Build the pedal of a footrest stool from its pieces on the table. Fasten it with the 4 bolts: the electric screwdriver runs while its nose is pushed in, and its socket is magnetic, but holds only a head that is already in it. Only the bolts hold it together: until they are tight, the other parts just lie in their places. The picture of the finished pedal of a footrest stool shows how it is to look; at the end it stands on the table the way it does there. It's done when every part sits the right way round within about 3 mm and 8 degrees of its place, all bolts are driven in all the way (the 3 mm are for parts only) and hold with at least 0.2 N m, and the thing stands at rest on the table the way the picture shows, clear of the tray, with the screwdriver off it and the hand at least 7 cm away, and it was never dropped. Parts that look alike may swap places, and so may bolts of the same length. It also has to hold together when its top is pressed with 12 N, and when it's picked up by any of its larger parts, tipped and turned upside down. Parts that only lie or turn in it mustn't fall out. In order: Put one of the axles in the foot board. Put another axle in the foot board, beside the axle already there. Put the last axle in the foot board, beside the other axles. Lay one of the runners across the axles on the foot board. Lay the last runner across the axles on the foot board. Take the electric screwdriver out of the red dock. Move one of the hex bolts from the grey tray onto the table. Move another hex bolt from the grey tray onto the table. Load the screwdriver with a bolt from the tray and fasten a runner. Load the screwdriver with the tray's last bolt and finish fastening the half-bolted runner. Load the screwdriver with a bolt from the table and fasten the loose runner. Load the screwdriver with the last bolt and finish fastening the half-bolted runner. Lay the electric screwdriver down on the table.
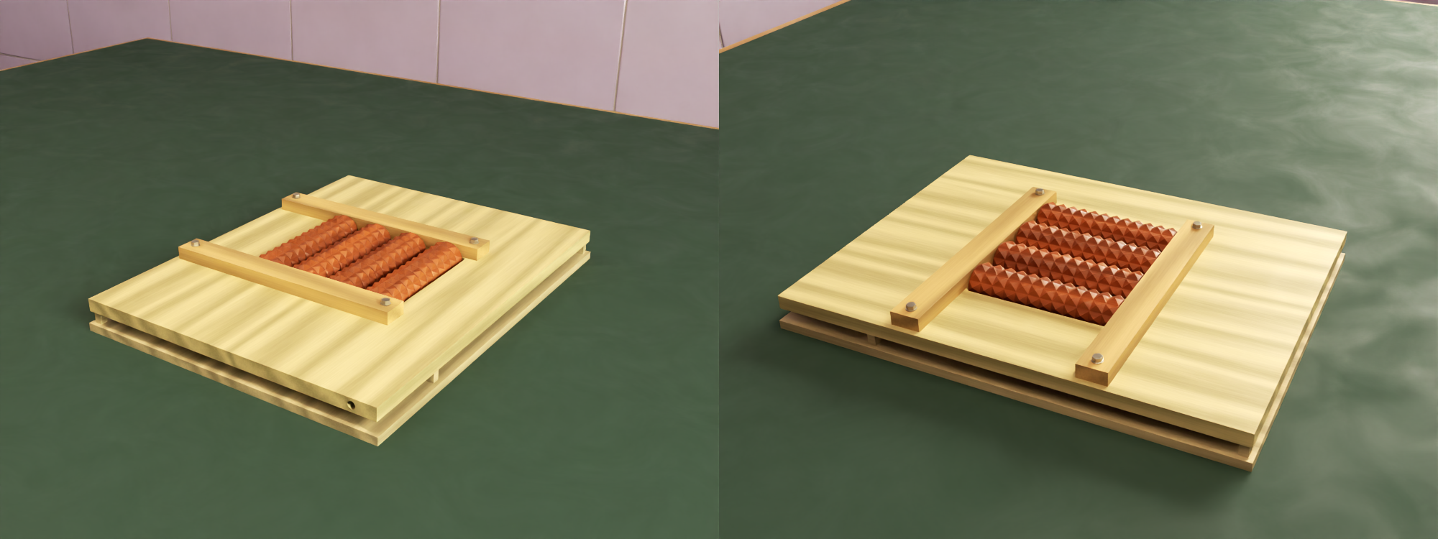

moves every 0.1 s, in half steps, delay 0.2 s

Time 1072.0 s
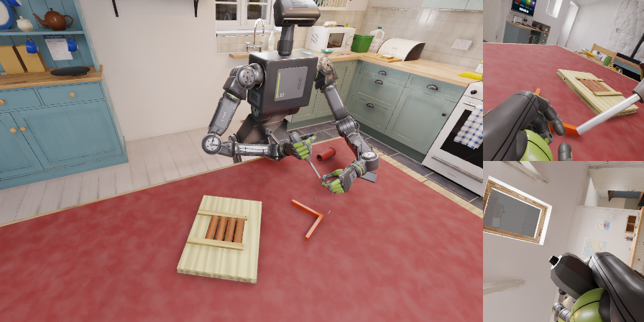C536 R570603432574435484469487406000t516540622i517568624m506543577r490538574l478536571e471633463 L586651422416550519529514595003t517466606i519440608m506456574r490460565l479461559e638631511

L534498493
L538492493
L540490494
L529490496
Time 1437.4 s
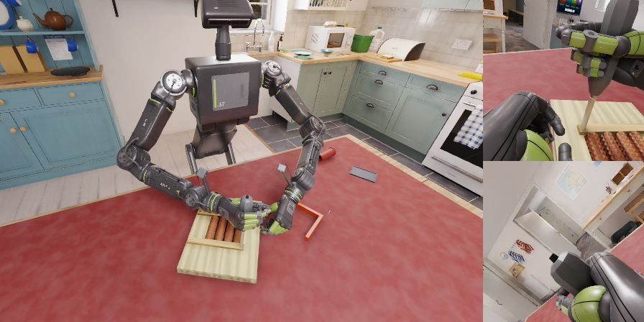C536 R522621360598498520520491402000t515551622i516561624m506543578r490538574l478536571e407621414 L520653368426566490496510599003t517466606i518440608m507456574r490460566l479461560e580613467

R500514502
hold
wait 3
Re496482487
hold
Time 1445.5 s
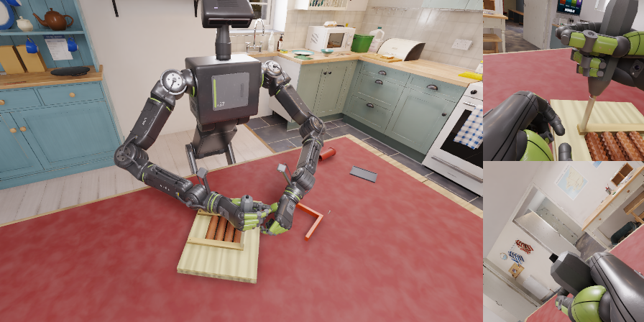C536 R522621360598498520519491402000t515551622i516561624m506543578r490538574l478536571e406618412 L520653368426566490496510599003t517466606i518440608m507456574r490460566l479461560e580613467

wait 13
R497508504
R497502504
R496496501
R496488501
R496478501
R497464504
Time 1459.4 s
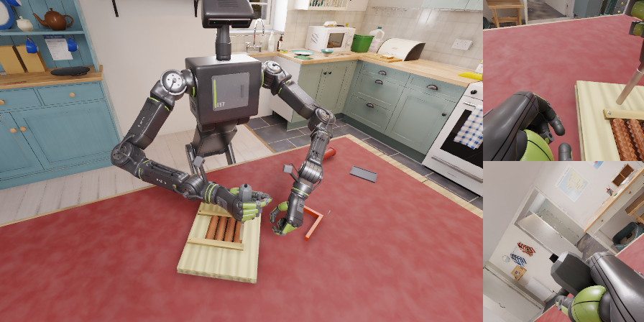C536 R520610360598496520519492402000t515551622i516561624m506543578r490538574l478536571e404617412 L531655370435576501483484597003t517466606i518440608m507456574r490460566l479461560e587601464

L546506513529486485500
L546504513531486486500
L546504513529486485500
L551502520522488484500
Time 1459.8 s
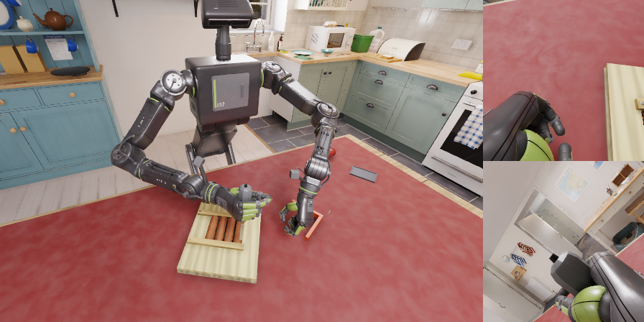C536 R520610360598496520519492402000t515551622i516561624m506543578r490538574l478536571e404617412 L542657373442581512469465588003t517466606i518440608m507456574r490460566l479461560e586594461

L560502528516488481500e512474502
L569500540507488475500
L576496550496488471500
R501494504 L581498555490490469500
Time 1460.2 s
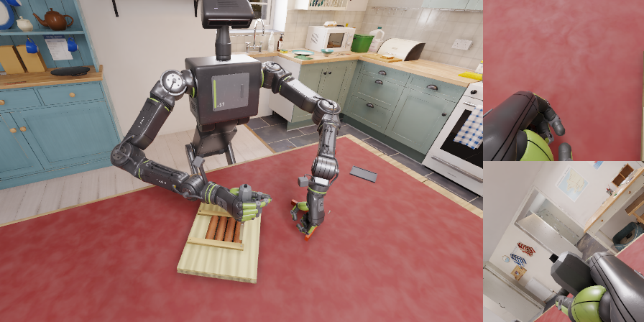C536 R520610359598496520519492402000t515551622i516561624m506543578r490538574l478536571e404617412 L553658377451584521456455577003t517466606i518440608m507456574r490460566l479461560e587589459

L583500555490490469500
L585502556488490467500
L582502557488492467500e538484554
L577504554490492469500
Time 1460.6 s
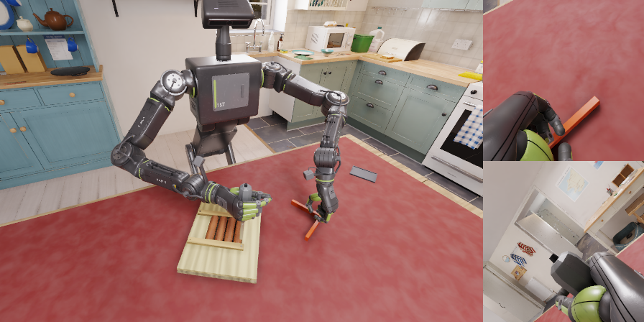C536 R520610360598496520519492402000t515551622i516561624m506543578r490538574l478536571e404617412 L572659388470594513440471575003t517466606i518440608m507456574r490460566l479461560e598585470

L570508547489492471500
L554516537492492478500
L535520527495494485500
L517520516498498491500
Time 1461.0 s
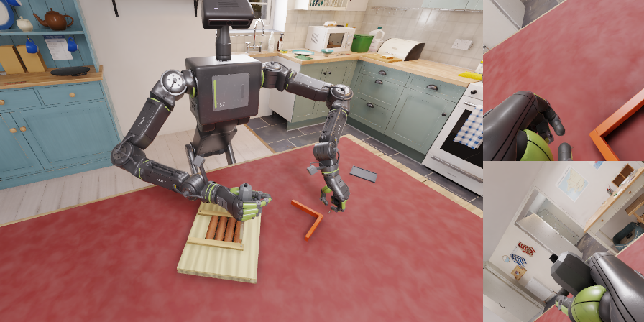C536 R520610360598496520519492402000t515551622i516561624m506543578r490538574l478536571e404617412 L590660399493600503431493572003t517466606i518440608m507456574r490460566l479461560e605583482

L505516505
hold
L498500502
hold
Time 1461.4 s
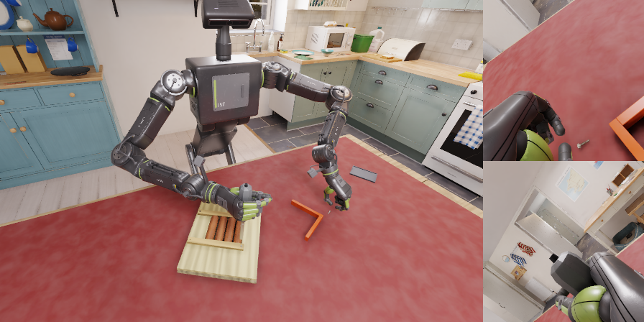C536 R521610360598496520519492402000t515551622i516561624m506543578r490538574l478536571e404617412 L596665402500600500429500570003t517466606i518440608m507456574r490460566l479461560e606585485

hold
L500498502
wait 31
L498498502
L496502501500502500500
L494506499500504500500e497498493
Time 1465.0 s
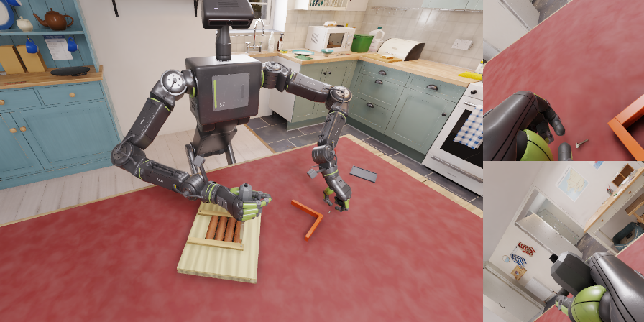C536 R521610360598496520519492402000t515551622i516561624m506543578r490538574l478536571e404617412 L595665402500600500429500570003t517466606i518440608m507456574r490460566l479461560e606586485

L494508499498504500500
L492506498498504500500
L492508500500506500500
L494508501
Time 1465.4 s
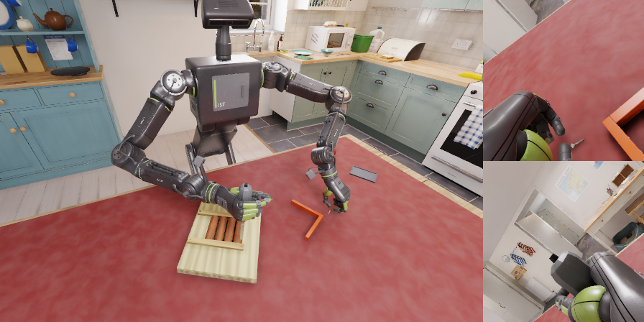C536 R521610360598496520519492402000t515551622i516561624m506543578r490538574l478536571e404617412 L595667402500600500430500572003t517466606i518440608m507456574r490460566l479461560e606586484

L494508501500504500500
L494508501
L496510501500502500500
L496508499500502500500
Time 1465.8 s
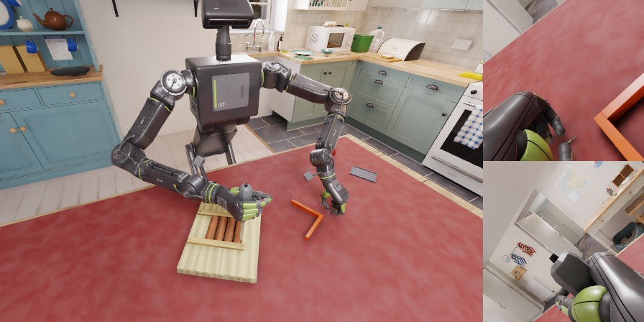C536 R521610360598496520519492402000t515551622i516561624m506543578r490538574l478536571e404617412 L593669401500600500433500575003t517466606i518440608m507456574r490460566l479461560e605587483

L498506500
hold
hold
hold
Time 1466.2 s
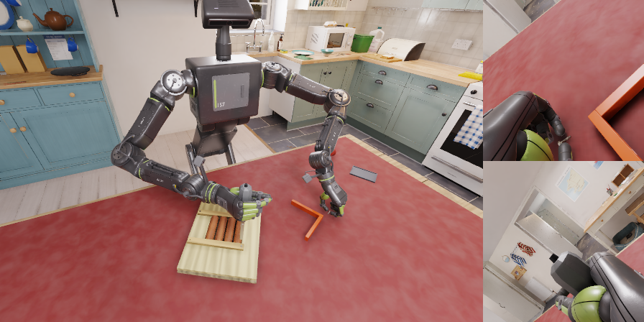C536 R521610360598496520519492402000t515551622i516561624m506543578r490538574l478536571e404617412 L592671401500600500434499575003t517466606i518440608m507456574r490460566l479461560e604588483

hold
L500498502
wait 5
Lt500499499i500501499r500500499
L500498502t500498499i500502499m500500498r500500498l500500498
L500500502m500500497r500500497
Lm500500497r500500497l500500497
L500500502i500501500m500500497r500500497
Lt500501501i500499501m500500502r500500502l500500502
L500500502r500500502l501501502
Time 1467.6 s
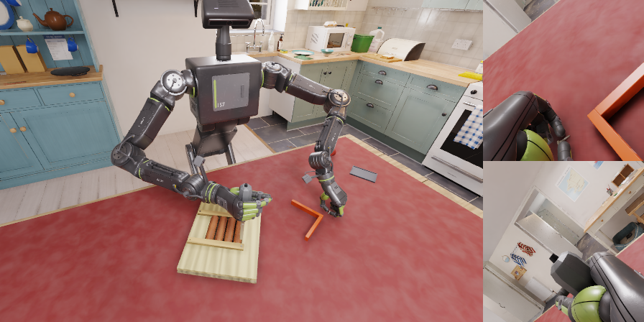C536 R521610360598496520519492402000t515551622i516561624m506543578r490538574l478536571e404617412 L592672401500600500434500575000t517464606i518442607m507456571r490460563l478460558e604589483

Lr500500503l500500502
L500500502t500499500i500500501m500500502l500500501
Lt500498499i500502500m500500499r500500499l500500499
Lm500500497r500500498l500500498
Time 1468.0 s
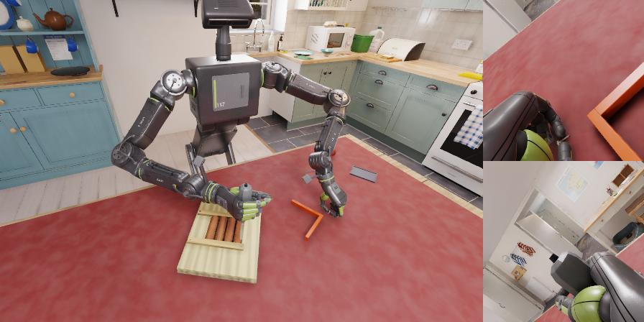C536 R520610360598496520519492402000t515551622i516561624m506543578r490538574l478536571e404617412 L592672401500600500434500575001t517465606i519442607m507456573r490460565l479461559e604589483

Lr500500497
Lm500500497l500499498
Lt500499500r500499498l500499498
hold
Li500501500m500500499r499499498
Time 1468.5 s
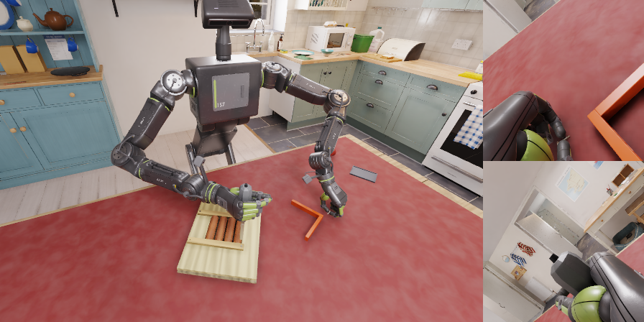C536 R521610360598496520519492402000t515551622i516561624m506543578r490538574l478536571e404617412 L593672401500600500434500575000t517463605i519443607m507456570r491460563l479461557e604589483

Lt500499500
hold
Li500501500l501500499
hold
Lt500499500
hold
Li500501500
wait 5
L499498504500496500500t500499500
L501498506500482500500
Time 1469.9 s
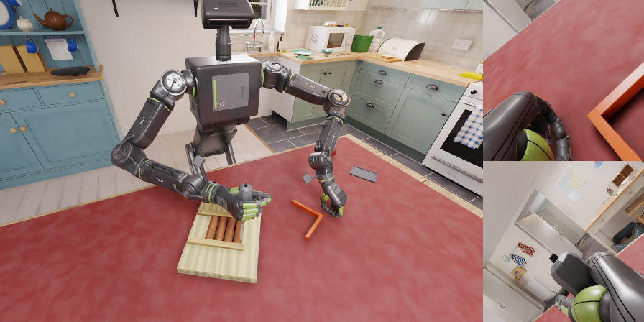C536 R521610360598496520519492402000t515551622i516561624m506543578r490538574l478536571e404617412 L592672401500600500434500575000t518461606i519445606m507456568r490459560l479460555e604589483

L500498508498472500500
L502498509498468500500
L502500509500466500500i500501500
L503500507502466500500
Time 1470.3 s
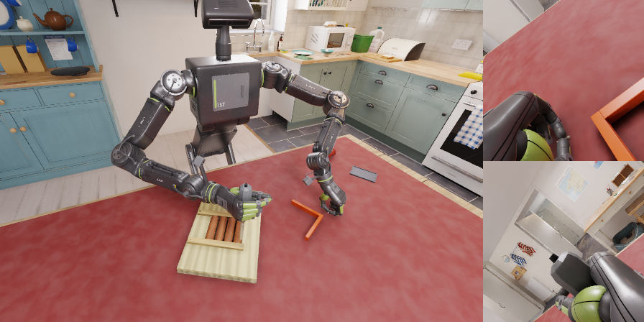C536 R521610360598496520519492402000t515551622i516561624m506543578r490538574l478536571e404617412 L593672402500600499424500564000t518460606i519445606m507456568r490459560l479460555e604590482

L502500509500468500500
L502500509500468498500
L502500509500466498500
L502500509500466500500
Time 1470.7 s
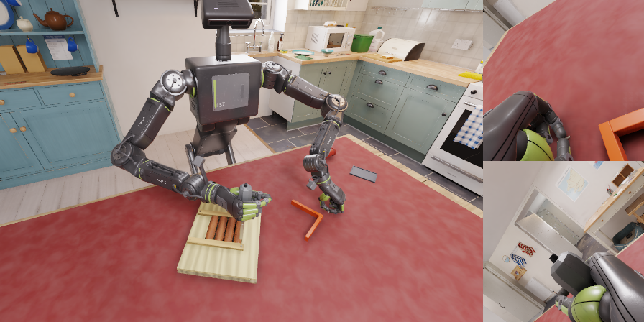C536 R520610360598496520519492402000t515551622i516561624m506543578r490538574l478536571e404617412 L593672403500600499410500543000t518460606i519446606m507456568r490459560l479460555e601593479

L502500509500468500500
L502500509502468500500
L502500509502468500500
L502500509500466500500
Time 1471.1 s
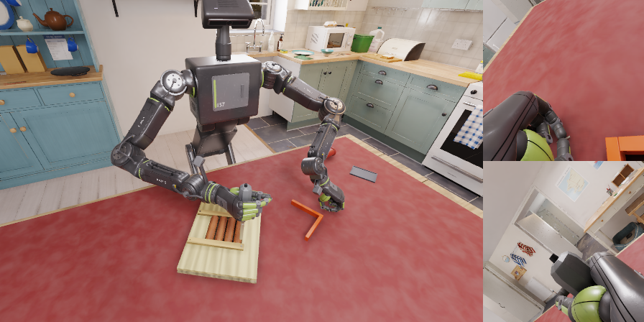C536 R520610360598496520519492402000t515551622i516561624m506543578r490538574l478536571e404617412 L594672404500600499402500522000t518460606i519446606m507456568r490459560l479460555e598595476

L502500509500466500500t500499500
L502500509500468500500
L502498509500468500500
L502500509500468500500
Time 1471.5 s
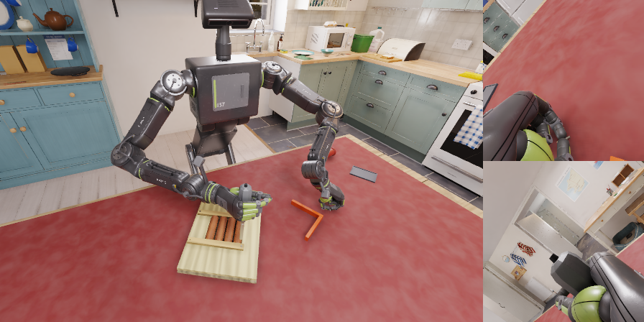C536 R520610360598496520519492402000t515551622i516561624m506543578r490538574l478536571e404617412 L594672406500600500400500493000t518460606i519446606m507456568r490459560l479460555e595597472

L503500507500468500500
L502500509500466500500
L502500509500466500500
L504500509500468500500
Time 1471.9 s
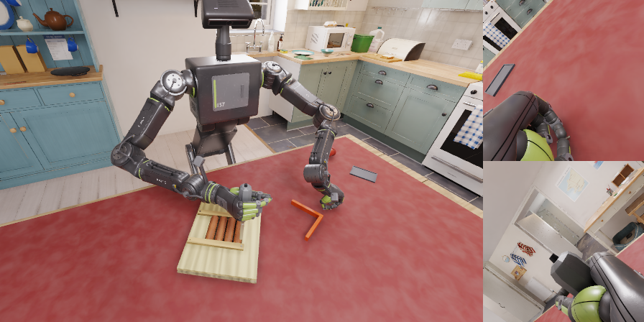C536 R520610360598496520519492402000t515551622i516561624m506543578r490538574l478536571e404617412 L595672407500600500405500469000t518460606i519446606m507456568r490459560l479460555e592600469

L502500509500472500500
hold
hold
hold
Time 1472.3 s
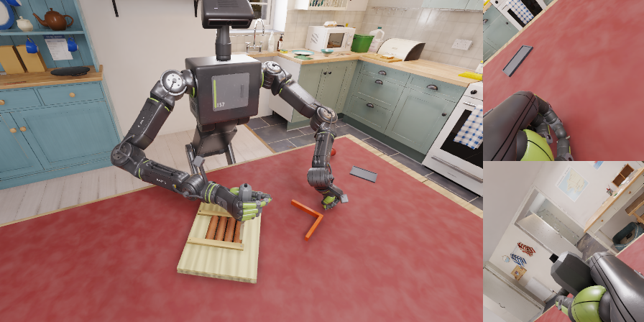C536 R520610360598496520519492402000t515551622i516561624m506543578r490538574l478536571e404617412 L595672408500600500414500449000t518460606i519446606m507456568r490459560l479460555e589601467

hold
Le351698542
hold
L522508533506488499500i500501500
hold
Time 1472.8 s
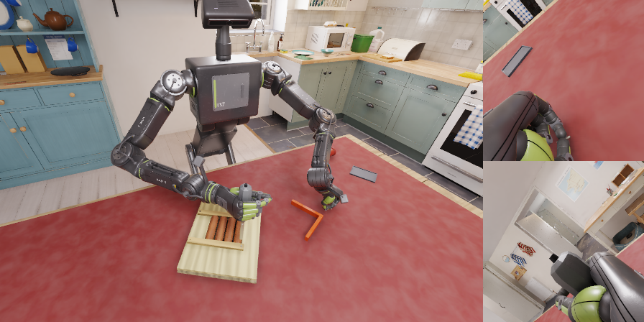C536 R521610360598496520519492402000t515551622i516561624m506543578r490538574l478536571e404617412 L593671404500600497412499453000t518460606i519446607m507456568r490459560l479460555e586606467

L535520560
Li500501500
Lt500499499
hold
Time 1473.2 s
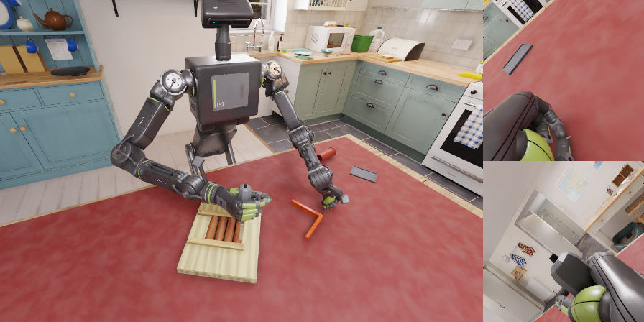C536 R520610359598496520519492402000t515551622i516561624m506543578r490538574l478536571e404617412 L595672408499600500414499449000t518460606i519446607m507456568r490459560l479460555e570626472

hold
hold
Lt500499500
hold
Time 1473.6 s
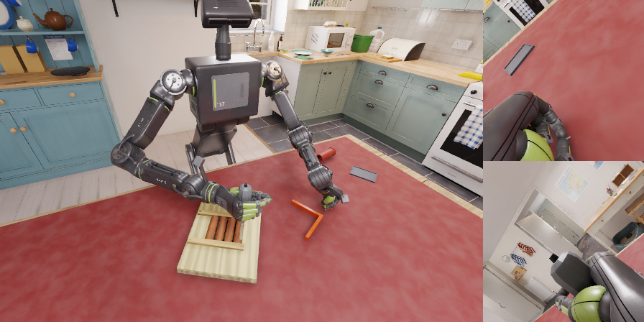C536 R520610360598496520519492402000t515551622i516561624m506543578r490538574l478536571e404617412 L595672409500600500414500448000t518460605i519446607m507456568r490459560l479460555e570626472

hold
hold
hold
hold
hold
